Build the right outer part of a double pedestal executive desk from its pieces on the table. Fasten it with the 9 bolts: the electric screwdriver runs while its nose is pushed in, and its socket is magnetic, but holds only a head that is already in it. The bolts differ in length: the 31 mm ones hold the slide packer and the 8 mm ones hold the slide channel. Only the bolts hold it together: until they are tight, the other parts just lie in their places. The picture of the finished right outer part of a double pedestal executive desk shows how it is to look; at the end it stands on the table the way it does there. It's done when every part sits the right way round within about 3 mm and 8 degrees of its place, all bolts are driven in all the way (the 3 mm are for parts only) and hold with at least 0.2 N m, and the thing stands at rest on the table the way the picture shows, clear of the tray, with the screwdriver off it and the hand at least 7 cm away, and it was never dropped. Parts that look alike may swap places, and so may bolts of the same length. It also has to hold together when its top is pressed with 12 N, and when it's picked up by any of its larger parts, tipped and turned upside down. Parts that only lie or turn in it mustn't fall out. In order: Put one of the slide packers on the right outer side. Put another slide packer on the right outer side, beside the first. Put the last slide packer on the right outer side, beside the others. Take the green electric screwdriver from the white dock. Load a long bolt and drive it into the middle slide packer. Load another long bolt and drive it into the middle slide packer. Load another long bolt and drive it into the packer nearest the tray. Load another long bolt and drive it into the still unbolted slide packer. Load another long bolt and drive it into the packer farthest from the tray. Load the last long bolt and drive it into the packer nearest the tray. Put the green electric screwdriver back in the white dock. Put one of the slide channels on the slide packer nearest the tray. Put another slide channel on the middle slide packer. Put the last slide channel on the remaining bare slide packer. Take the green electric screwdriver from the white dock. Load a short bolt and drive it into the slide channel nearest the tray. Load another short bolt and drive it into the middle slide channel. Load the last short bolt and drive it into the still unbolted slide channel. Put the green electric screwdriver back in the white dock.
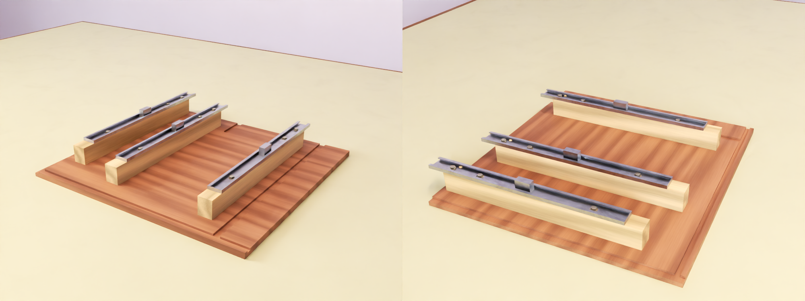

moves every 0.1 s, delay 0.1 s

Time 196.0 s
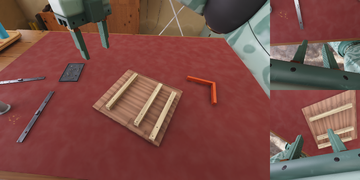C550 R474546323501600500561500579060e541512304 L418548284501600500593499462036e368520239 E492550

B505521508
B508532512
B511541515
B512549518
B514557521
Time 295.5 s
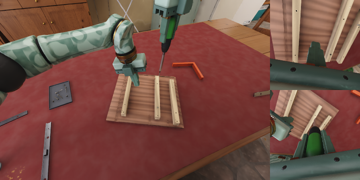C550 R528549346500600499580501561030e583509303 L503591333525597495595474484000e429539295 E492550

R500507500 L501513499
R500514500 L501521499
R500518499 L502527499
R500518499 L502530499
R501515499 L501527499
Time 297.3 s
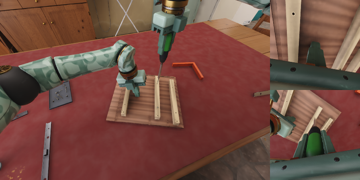C550 R528561347500600500580500561030e585516304 L504610333525597495595474484000e431550294 E492550

hold
hold
hold
hold
hold
hold
L499503500
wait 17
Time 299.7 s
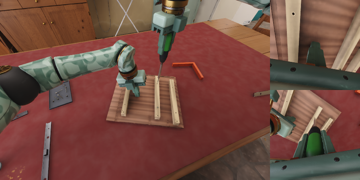C550 R528561347500600500580500561030e585516304 L504610333526597495595474484000e431550294 E492550

hold
R499500500
R499501500
R499502499
R500503499
R500504500
R500505500
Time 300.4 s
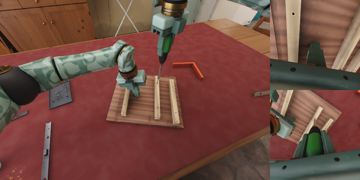C550 R528563347500600500580500561030e585517305 L504610333526597495595474484000e431550294 E492550

R499505500
R500504500
R500504500
R500504500
R500504500
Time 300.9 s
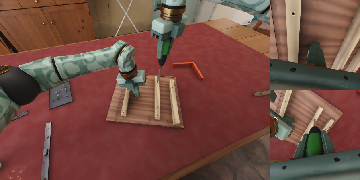C550 R528565347500600500580500561030e586518305 L504610333526597495595474484000e431550295 E492550

R500504500
R500504500
R500505500
R500505500
R500504500
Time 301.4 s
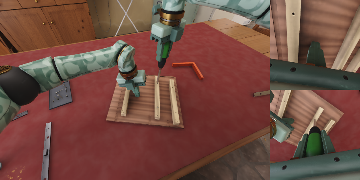C550 R528569347500600499580500561030e586520305 L504610333526597495595474484000e431550294 E492550

R500502500
R500499500
hold
hold
hold
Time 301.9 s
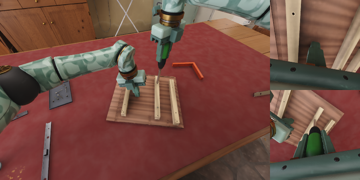C550 R528569347500600500580500561030e586521305 L504610333526597495595474484000e431550295 E492550

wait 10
R500501500
R500504500
R500506500
hold
hold
R500504500
hold
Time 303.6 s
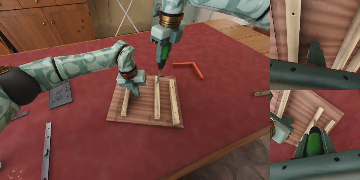C550 R527570347500600500580500561030e586521306 L504610333526597496595474484000e431550295 E492550

hold
R500505501
hold
R500504500
hold
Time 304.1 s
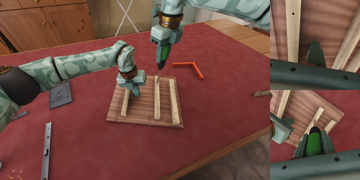C550 R527570347500600499580500561030e586521306 L504610333526597496595474484000e431550295 E492550

R500504500
hold
R500505501
hold
L499504500
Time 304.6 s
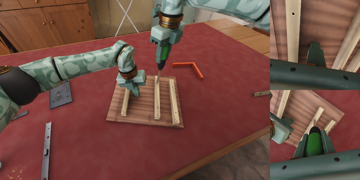C550 R527570347500600500580500561030e586521306 L504610333526597496595474484000e431550295 E492550

R500504500
hold
R500505500 L499503500
hold
hold
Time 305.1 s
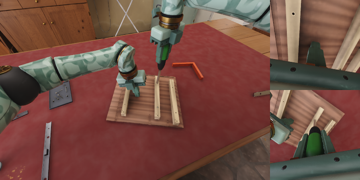C550 R527571347500600500580500561030e586521306 L504610333526597496595474484000e431550295 E492550

L499504500
hold
hold
R500505501
L499503500
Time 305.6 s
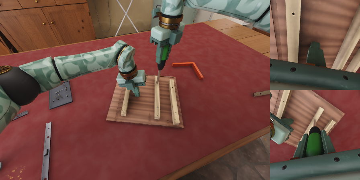C550 R527571347500600500580500561030e586522306 L504610333526597496595474484000e431550295 E492550

hold
L499504500
hold
R500505500
hold
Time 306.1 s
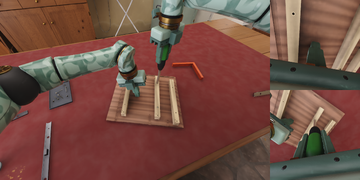C550 R527571347500600500580500561030e586522306 L504610333526597496595474484000e431550295 E492550

hold
hold
hold
hold
R500505501 L499503500
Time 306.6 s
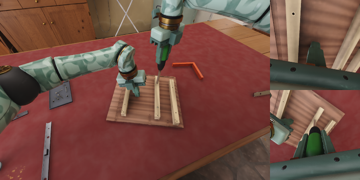C550 R527571347500600500580500561030e586522306 L504610333526597496595474484000e431550295 E492550

hold
L499504500
hold
R500505500
hold
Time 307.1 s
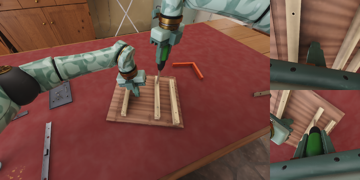C550 R527571347500600499580500561030e586522306 L504610333526597496595474484000e431550295 E492550

hold
hold
hold
hold
R500505501
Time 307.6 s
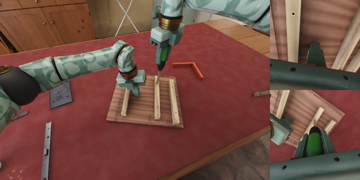C550 R527571347500600500580500561030e586522306 L504610333526597496595474484000e431550295 E492550

hold
hold
R500505500
hold
hold
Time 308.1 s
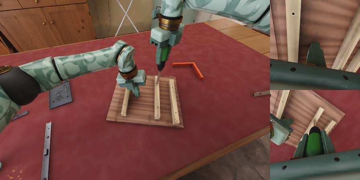C550 R527572347500600500580500561030e586522306 L504610333526597496595474484000e431550295 E492550

hold
hold
hold
hold
Re499488498
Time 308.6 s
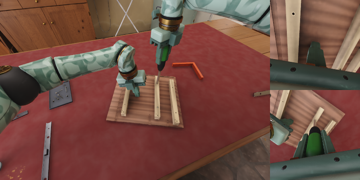C550 R527572347500600500580500561030e586522306 L504610333526597496595474484000e431550295 E492550

hold
hold
hold
L499503500
hold
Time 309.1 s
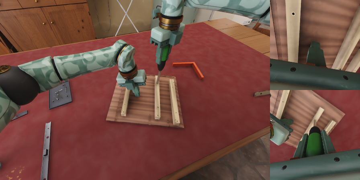C550 R527571347500600500580500561030e586518305 L504609333526597496595474484000e431550295 E492550

L499504500
L499504500500500500500
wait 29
R500504501
R500503501
R500501501
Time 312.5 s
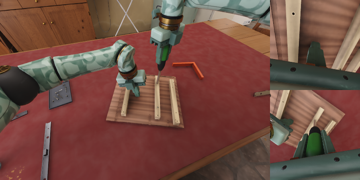C550 R527571347500600500580500561030e586518305 L504609333526596496595474484000e430550295 E492550

R500499500
R500496500
R500493500
R500486500
R500481499 L499503500
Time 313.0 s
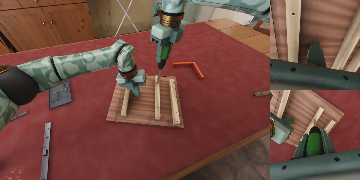C550 R528568347500600500580500561030e586517304 L504609333526596495595474484000e430550294 E492550

R500480499 L500499500
R500479500 L500494500
R499478500 L500484499
R499479499 L499475498
R500485499 L497473499500498501500
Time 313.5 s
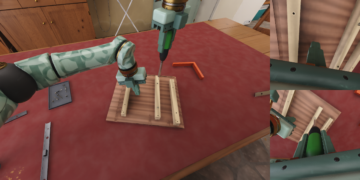C550 R527558347500600500580500561030e585511303 L504604332526597496595474484000e430548294 E492550

R500491500 L493477500498494501514
L485483501497488501510
L476489501496482502500
L469495501494477504500
L464500502494473504500
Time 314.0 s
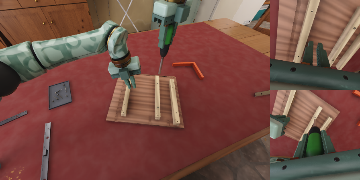C550 R527555347500600500580500561030e584509302 L496595333524597496597476505010e425542294 E492550

L462502503494471504500
L461502503494471504500
L462502503494471504500
L463503503495471504500
L463502502495471504500
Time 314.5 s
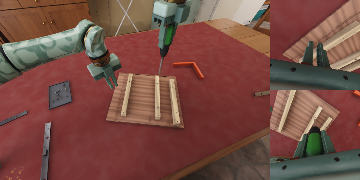C550 R527555347500600500580500561030e584509302 L476596335518598497581486557010e412542290 E492550

L462501502495470504500
L462501502496471504500
L461501502496471504500
L461501503496470504500
L462501503497471504500
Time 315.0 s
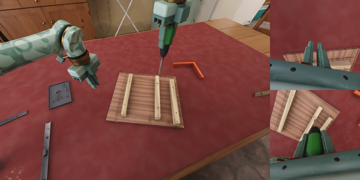C550 R527555347500600500580500561030e584509302 L455597337513599498539497592010e401542285 E492550

L462502503497471504500
R500498499 L463502502497471504500
L461502503498469504500
L459501503499468504500
L459501502499469504500
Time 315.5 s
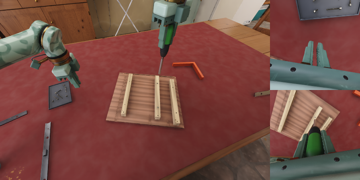C550 R527555347500600500580500561030e584509302 L434598339507600499483502598010e392543279 E492550

L460501502499470504500
L462501502499471503500
L464502502499472503500
L470507502500477503500
L478512501500482502500
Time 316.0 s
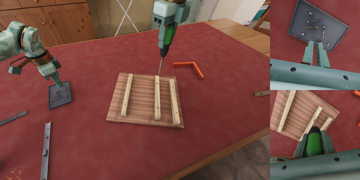C550 R527555347500600500580500561030e584509302 L414600340501600499434501575010e386543274 E492550

L486516500500489501500
L494518499500495501500
L499514499
L501508499
L500503499501500500500
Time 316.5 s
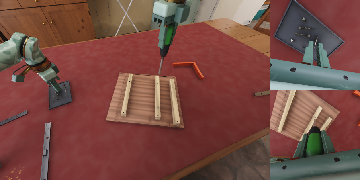C550 R527555347500600500580500561030e584509302 L409608341500600499424500565010e386547272 E492550

hold
hold
L501499500
hold
hold
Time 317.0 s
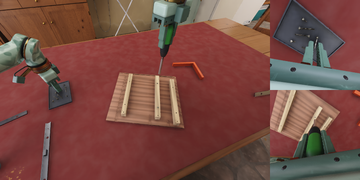C550 R527555347500600500580500561030e584509302 L409608341500600500424500565010e386548272 E492550

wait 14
L500499499500500500504
L498501498
L497503498500499500500
L498505498500499500497
L498506499500499500500
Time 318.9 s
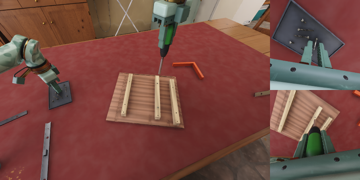C550 R527555347500600500580500561030e584509302 L408609340500600500423500564014e385548272 E492550

L499504499
L500502499
L500502499
hold
L500502499500500500489
hold
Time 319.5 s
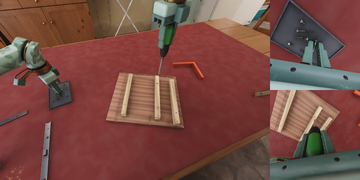C550 R527555347500600500580500561030e583509302 L408611340500600500423500563011e385549272 E492550

hold
hold
hold
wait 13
R496498497499501502500 L500501499
R492497494499504504500 L500498499
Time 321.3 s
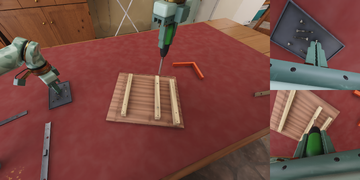C550 R527555347500600499580501560030e583509302 L408611340500600500423500563002e385549271 E492550

R484496487498508508500 L500491498
R475494479497512513500 L501481498
R465493472495515518500 L501473499500502500500
R459491468493518521500 L502469499500504499500
R457490465491519522500 L505472498500510498500
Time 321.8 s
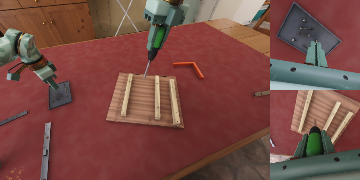C550 R514552337477597496588522543030e587514303 L408602340500600500424500565002e384546271 E492550

R459489465489518522500 L508479496501516497500
R461491467489516520500 L511487494501522496500
R464494470489514518500 L512493492502527495500
R468498476491511514500 L512497492503528494500
R471503482493508511500 L512497493503527494500
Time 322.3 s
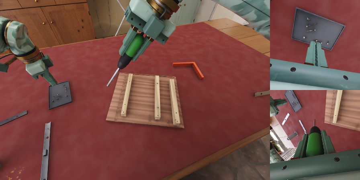C550 R493549321443582492581557509030e589528305 L413594337507600501453502588002e382541270 E492550

R476509488496504507500 L513497493504527494500
R484512493 L513498493505528495500
R490510496 L512498492505528495500
R494506499 L513497492506529495500
R497503499 L513497492507529494500
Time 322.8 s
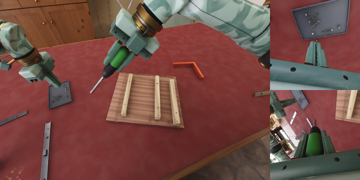C550 R483554316436577491577564502030e586535307 L420593333518598503504497600002e380542267 E492550

L513497493507528495500
R500499499 L513497493508528495500
L514497493509528495500
L513497492509528495500
L513497492510528495500
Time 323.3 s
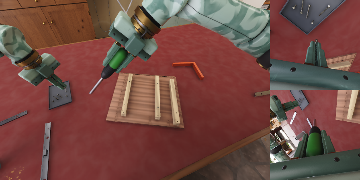C550 R483555316436577491577564502030e585536308 L427592330529595504553480582002e378543264 E492550

L513498492511528495500
L514498492511527495500
L513497492512527495500
L513497493512527495500
L513497492513527496500
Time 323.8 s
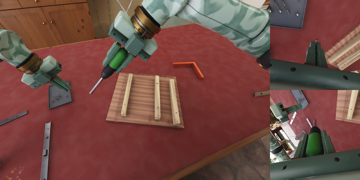C550 R483554316436577491577564502030e585536308 L434591326540591506583461540002e376545261 E492550

L514497492514526496500
L513496492514526495500
L512497492514525495500
L513497492516525496500
L513497492516525496500
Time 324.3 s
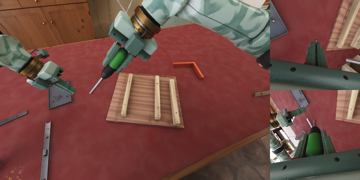C550 R483554316436577491577564502030e585536308 L441590322551586507586451485002e374546258 E492550

L513496493516524496500
L513497493516523496500
L512497493517522496500
L513497492518522496500
L513497492518523496500e499501495
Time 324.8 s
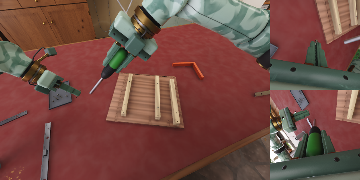C550 R483554316436577491577564502030e585536308 L447588318560580508565458436002e373549255 E492550

L513497492519523497500
L512497492519522497500
L512497492520522496500
L511496493519520496500
L510497494517517497500
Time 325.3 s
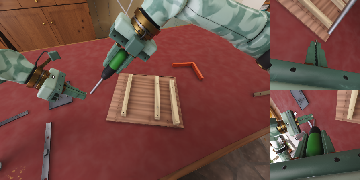C550 R483555317436577491577564502030e585536308 L454588315567573508532481407002e372551253 E492550

L508498495512512498500
L505499497507507499500
hold
L501499499501501500500
hold
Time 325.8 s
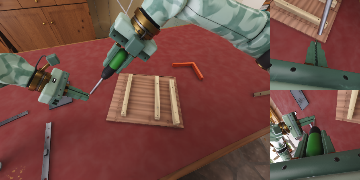C550 R483555317436577491577564502030e585536308 L457587314571569509513499401002e372553252 E492550

hold
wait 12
L501499499500500500509
L502498499
L503496499
L503495499
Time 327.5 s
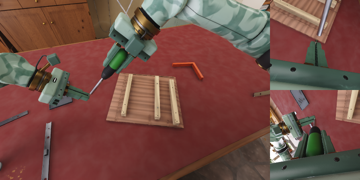C550 R483555317436577491577564502030e585536308 L457587314571569509513499401002e372553253 E492550

L504494499
L504494499
L503495499
L503496500
L503497500
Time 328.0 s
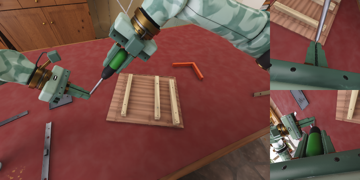C550 R483555317436577491577564502030e585536308 L459585313571570509513499401003e373552254 E492550

L502497500
L501497499
hold
hold
hold
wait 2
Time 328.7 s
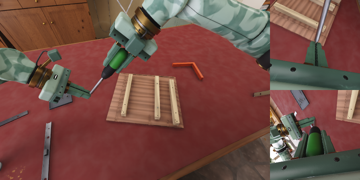C550 R483555317436576491577564502030e585536308 L460584313571570509513499401003e373552254 E492550

hold
hold
hold
hold
hold
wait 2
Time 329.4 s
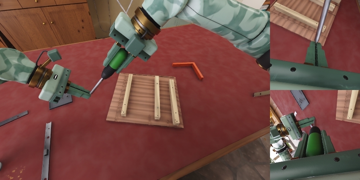C550 R483555317436577491577564502030e585536308 L460584313571570509513499401003e373552254 E492550

hold
L501499499501500500490
hold
L501499499500500499500
hold
hold
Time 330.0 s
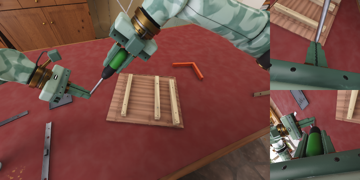C550 R483555317437577491577564502030e585536308 L460584313572569509513499401002e373552254 E492550

R499500500502498501500
R499500500505494501500
R499500499510488502500
R499500499514484502500
R499500499516482502500
